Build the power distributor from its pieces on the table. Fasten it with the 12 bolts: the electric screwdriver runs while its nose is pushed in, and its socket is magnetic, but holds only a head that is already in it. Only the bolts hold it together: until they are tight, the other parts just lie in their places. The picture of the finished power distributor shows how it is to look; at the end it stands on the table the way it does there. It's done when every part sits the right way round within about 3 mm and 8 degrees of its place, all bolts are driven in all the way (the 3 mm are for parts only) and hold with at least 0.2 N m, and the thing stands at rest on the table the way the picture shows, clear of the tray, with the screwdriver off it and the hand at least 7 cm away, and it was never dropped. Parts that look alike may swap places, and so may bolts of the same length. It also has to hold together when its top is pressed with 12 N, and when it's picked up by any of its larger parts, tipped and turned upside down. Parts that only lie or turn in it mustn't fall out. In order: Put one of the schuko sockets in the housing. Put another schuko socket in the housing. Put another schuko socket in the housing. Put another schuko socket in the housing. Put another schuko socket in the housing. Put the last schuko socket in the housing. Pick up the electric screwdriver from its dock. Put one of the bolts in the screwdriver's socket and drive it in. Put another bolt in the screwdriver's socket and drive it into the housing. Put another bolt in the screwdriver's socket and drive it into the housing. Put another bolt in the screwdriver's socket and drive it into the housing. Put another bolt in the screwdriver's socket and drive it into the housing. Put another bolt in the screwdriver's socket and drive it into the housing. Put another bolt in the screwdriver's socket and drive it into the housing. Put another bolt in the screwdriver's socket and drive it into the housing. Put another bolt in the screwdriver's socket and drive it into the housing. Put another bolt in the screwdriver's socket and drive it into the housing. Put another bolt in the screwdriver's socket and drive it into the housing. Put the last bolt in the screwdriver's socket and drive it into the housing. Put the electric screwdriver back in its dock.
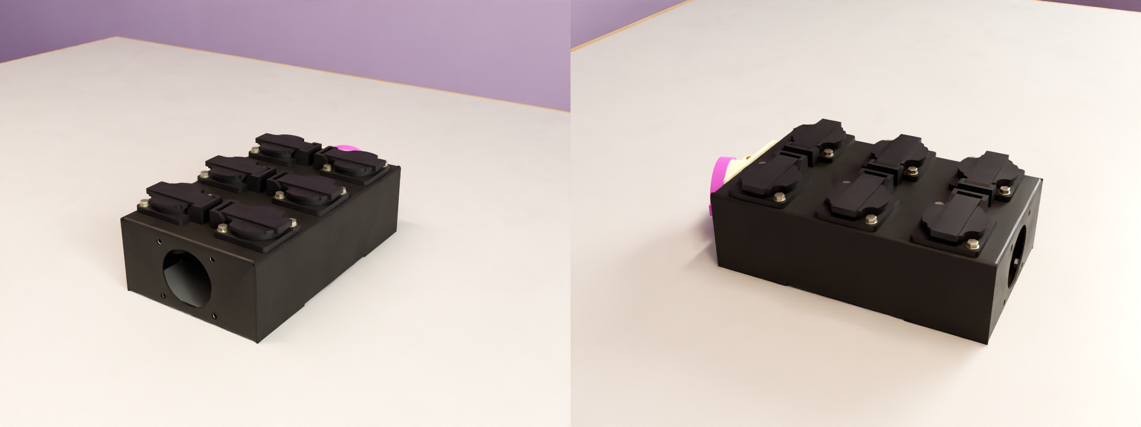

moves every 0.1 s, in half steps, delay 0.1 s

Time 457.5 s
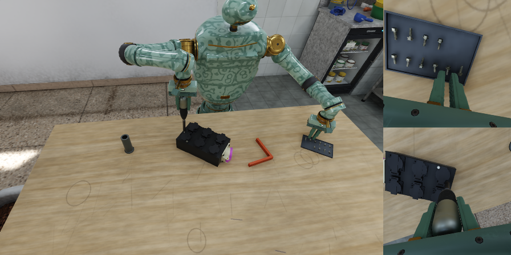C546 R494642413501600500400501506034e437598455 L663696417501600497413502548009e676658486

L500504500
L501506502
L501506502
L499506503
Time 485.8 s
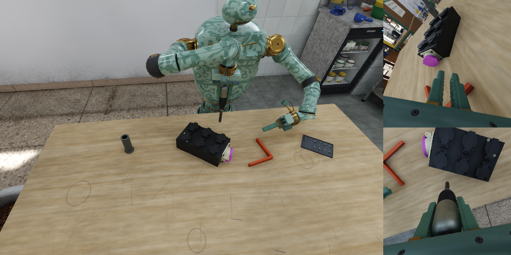C546 R533636423502600499400502506034e465600433 L597678414409538485528585544012e677657488

R416498522 L540506493436536467500
R417498524 L540506493436538467500
R416498522 L541506495437540467500
R422498520 L543504494438542469503
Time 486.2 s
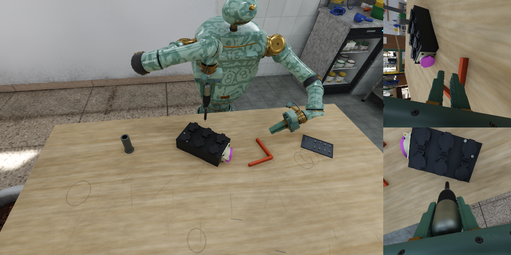C546 R514636428502600499400502506034e448601443 L606679412418555488557581484013e678655487

R435502519 L542504496443548469500
R452510515 L542504496444550468496
R473518508 L543506494444552468500
R489520504 L543506494447552469500
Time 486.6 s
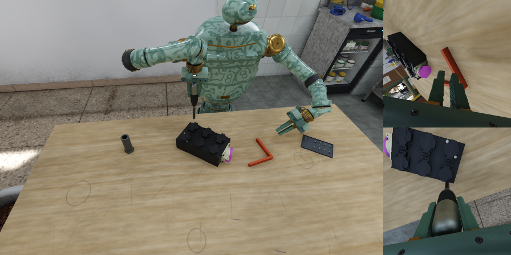C546 R505638430501600499400501506034e439604451 L614680411427567491558555439011e679654486

R496518501 L543504494450554470500
R499512503 L543504494451558470500
R501504502 L543504494454562471500
R500500500 L545504495457564472503
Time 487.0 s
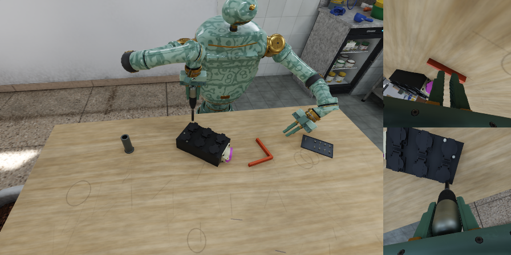C546 R505642430501600499400501506034e439605451 L623681410439579493531516406011e678652483

R500498500 L543504496459564471500
L543504494460564470496
L543504494461566472500
L543504496466568473500
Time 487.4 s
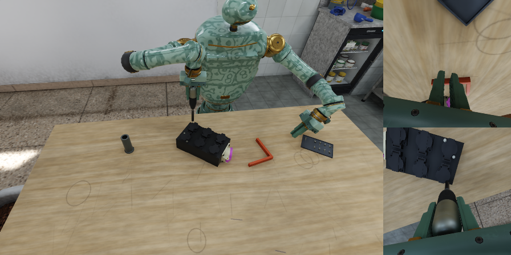C546 R505642430501600499400501506034e439605451 L632682409453588494484485403010e677652481

L546502497471570475500
L545502495473572474500
L543502496475574475500
L543502494477574475500e488504485
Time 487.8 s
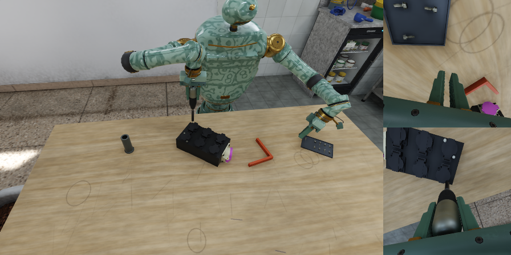C546 R505642430501600499400501506034e439605451 L641683408468595496434475430010e676650478

L543502494480572476500
L542502496483568479500
L537500496486564482500
L537502496491564482500
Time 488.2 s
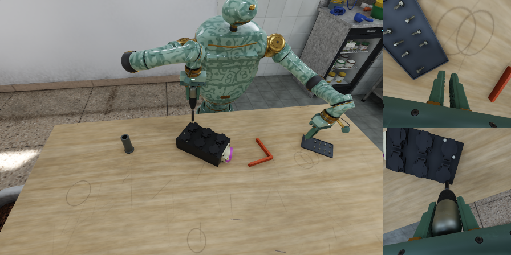C546 R505642430501600499400501506034e439605451 L650683407481598497405481475010e674651476

L535502497495562481500
L535502497495562483500
L535500497495562483500
L533504496495558483500e497502497
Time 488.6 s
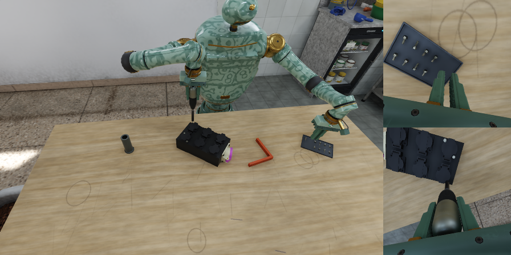C546 R505642430501600499400501506034e439605451 L658684406493600499403493521010e673651473

L526514496497548486500
L521528498496536491500
L513538499498522494500
L506542500499510496500
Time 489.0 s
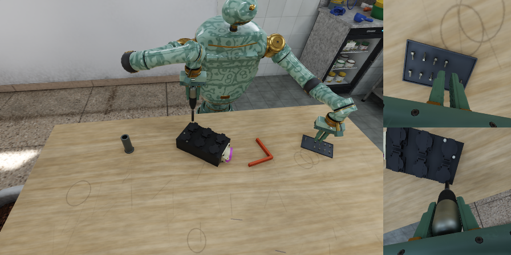C546 R505642430501600499400501506034e439606451 L663689405500600498412501548010e671655474

L503538501
L501528502
hold
hold
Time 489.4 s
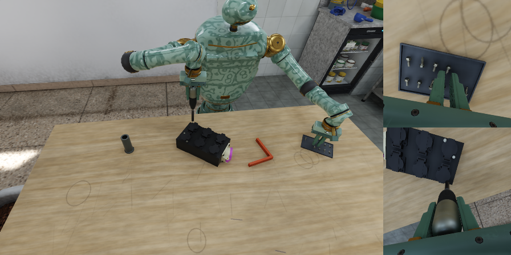C546 R505642430501600499400501506034e439606451 L663695405501600498413502549010e668658475

hold
hold
hold
L500500500
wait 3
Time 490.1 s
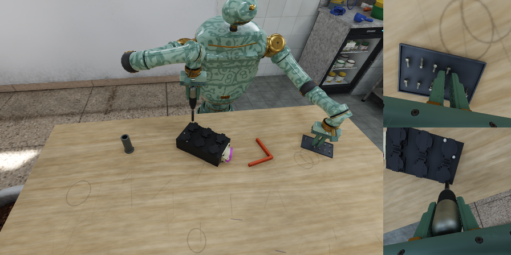C546 R505642430501600499400501506034e439606451 L663696405501600498413502549010e668658475

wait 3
L500502500
L500504500498500501500
L500506500
L501506502
L500506500
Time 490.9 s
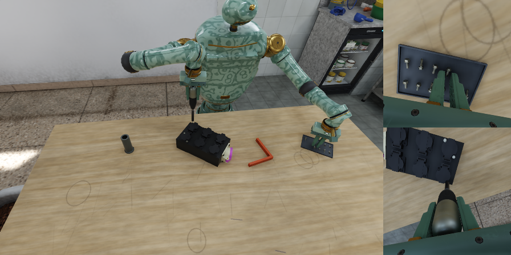C546 R505642430501600499400501506034e439606451 L663697405500600497413502549010e668659475

L500506500
L501506502
L501504502
hold
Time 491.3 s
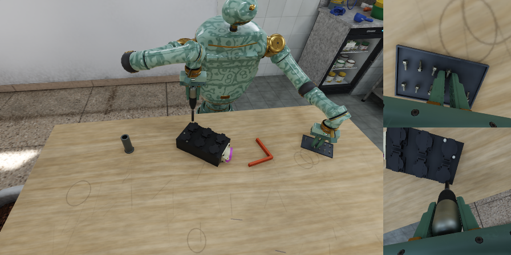C546 R505642430501600499400501506034e439606451 L663698405500600497413502548010e668660475

L500502500
hold
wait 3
Le525472503
L501502502500500500497
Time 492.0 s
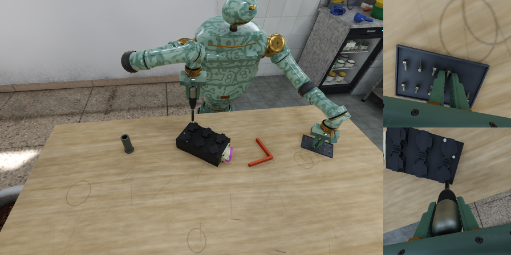C546 R505642430501600499400501506034e439606451 L663698405501600497413502549010e669658475

hold
L500502500500500500497
hold
hold
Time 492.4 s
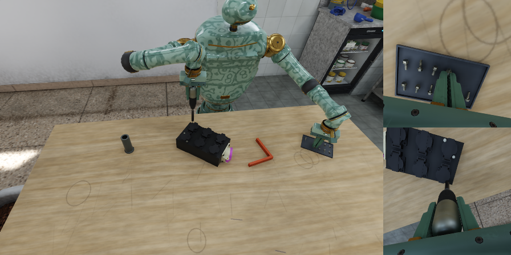C546 R505642430501600499400501506034e439605451 L663698405501600497413502548003e671656475

L500502500500500500506
hold
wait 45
R500500500
R500504500
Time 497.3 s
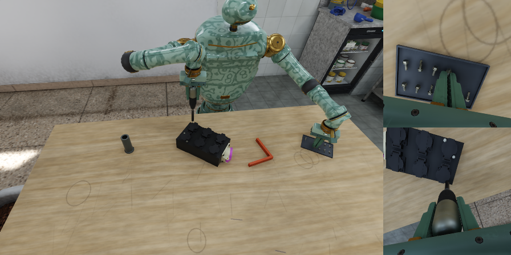C546 R505642430501600499400501506034e439606451 L663698405501600497413502549003e671656475

R500506500
R501506502
R501508502
R501508502
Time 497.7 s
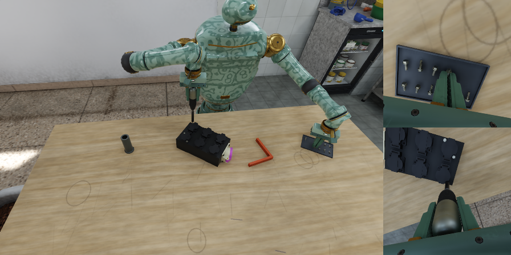C546 R505644430501600499400501506034e438607452 L663698405501600497413502549003e671656475

R500508500
R500508500
R501508502
R501508502
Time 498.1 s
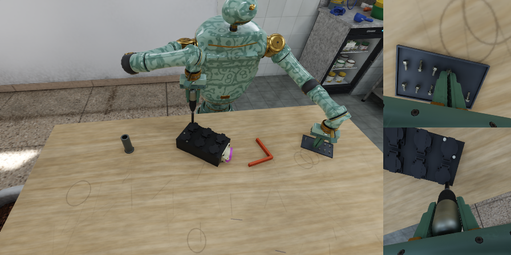C546 R505646430501600499400501506034e438608452 L663698405501600497413502549003e671656475

hold
R500506500
hold
R500506500
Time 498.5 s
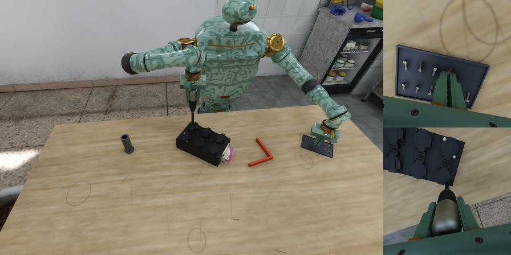C546 R505646430501600499400501506034e438608452 L663698405501600497413502549003e671656475

hold
R500506500
hold
R501506502
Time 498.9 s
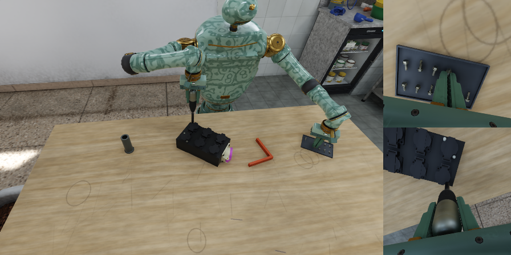C546 R505647430501600499400501506034e438608452 L663698405501600497413502549003e671656475

hold
R500506500
R500506500
hold
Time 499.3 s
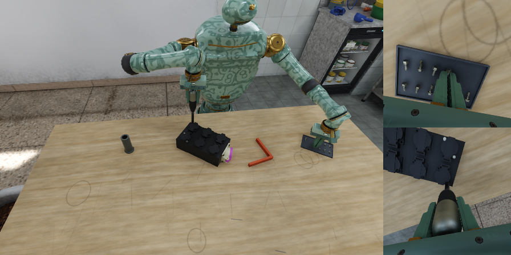C546 R505647430501600499400501506034e438608452 L663698405501600497413502549003e671656475

R500508500
hold
hold
hold
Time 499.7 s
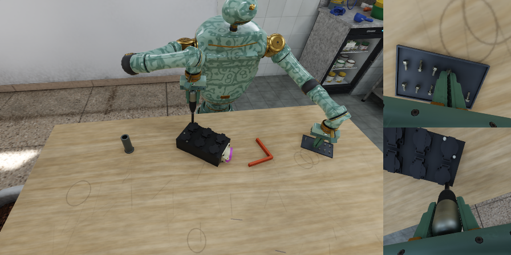C546 R505647430501600499400501506034e438608452 L663698405501600497413502549003e671656475

hold
R501506502
hold
R500506500
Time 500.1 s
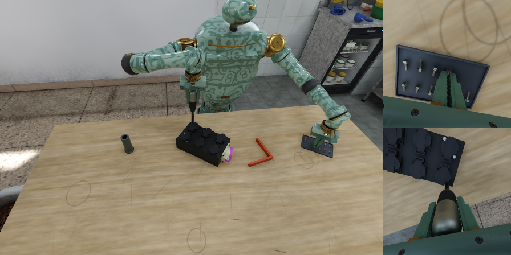C546 R505647430501600499400501506034e438608452 L663698405501600497413502549003e671656475

R500508500
hold
hold
hold
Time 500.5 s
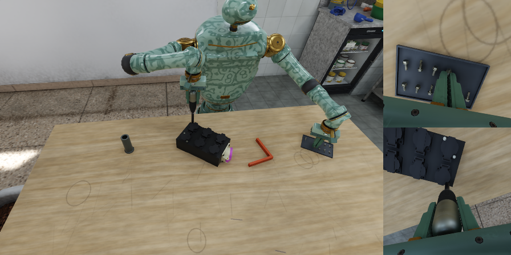C546 R505648430501600499400501506034e438609452 L663698405501600497413502549003e671656475

hold
hold
R500508500
hold
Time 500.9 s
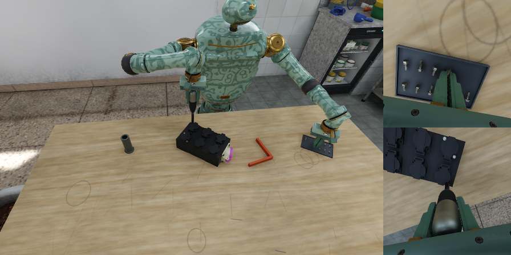C546 R505648430501600499400501506034e438609452 L663698405501600497413502549003e671656475

hold
hold
hold
R501508502
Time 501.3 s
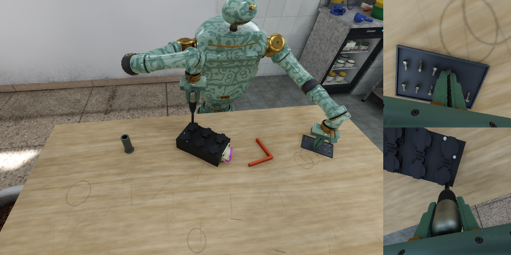C546 R505648430501600499400501505034e438609452 L663698405501600497413502549003e671656475

hold
hold
hold
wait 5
Re502524495
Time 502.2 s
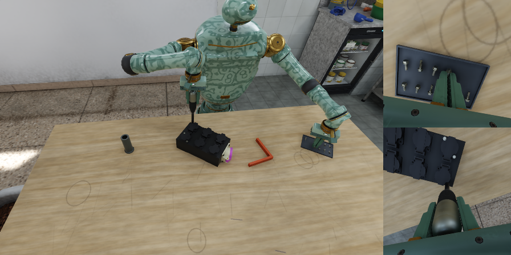C546 R505648430501600499400501506034e438609452 L663698405501600497413502549003e671656475

hold
hold
hold
hold
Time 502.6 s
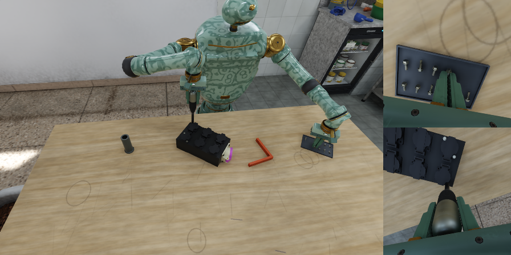C546 R505648430501600499400501506034e438611451 L663698405501600497413502549003e671656475

R500506500
hold
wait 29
R500502500 L498488501
R500494500 L498470501
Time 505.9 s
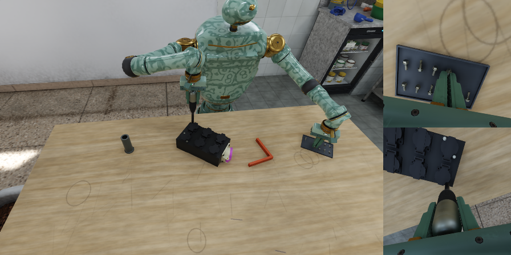C546 R505648430501600499400501506034e438611451 L663698405501600497413502548003e671656475

R501480502 L494450502501488504500
R501466502 L483442505502466510500
R504442500 L471452507503446514500
R511422500 L462476508505432519500
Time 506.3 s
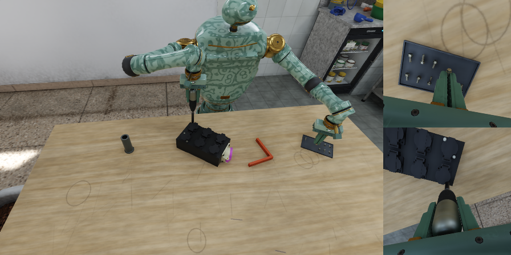C546 R505643430501600499400501506034e439607450 L661688405497600497406498534003e674650474

R534434493 L457492506507426523500
R563466486 L455496505507422523500
R585492481 L455496507509422522500
R591498479 L455496507511424523500
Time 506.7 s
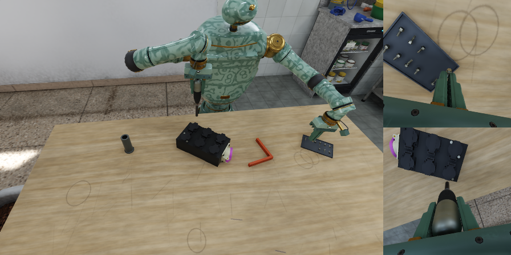C546 R514632428501600500400501506034e451601441 L651686406483599497404483479003e677648477

R589500480 L454494509516424524500
R587500481 L456492509522426523500e504502509
R589500480 L455492507523426525500
R591502479 L455494507524426527500
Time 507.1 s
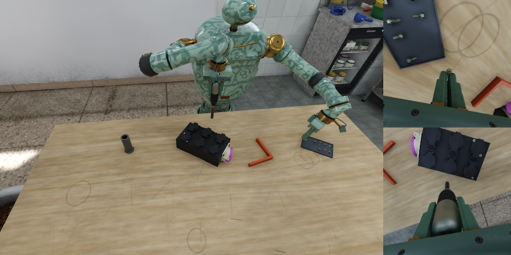C546 R533632424501600500400501506034e468599432 L642685407469595496434475429003e678648479

R591502479 L456494509527428526500
R590500477 L455492507530430527500
R588500478 L455492507534432525500
R584500480 L454492509537434528500
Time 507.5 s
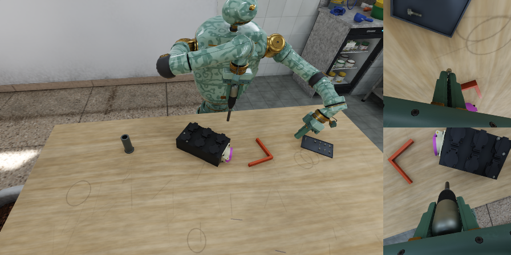C546 R555633418501600500400501506034e487598428 L631683408452588494491488401003e680648482

R571500483 L454492509540436530500
R551498488 L455492507540436530500
R529498493 L455492507541438529500
R512498497 L456490509545440527500
